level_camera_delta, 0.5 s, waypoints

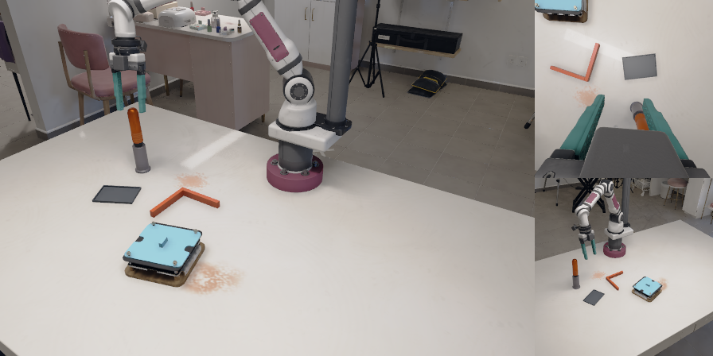R -362 447 1063, -4 98 -20, -96 2 29, 56. Camera 1455, 0 53 85, 100 0 0

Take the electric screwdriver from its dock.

R470520580502500500500
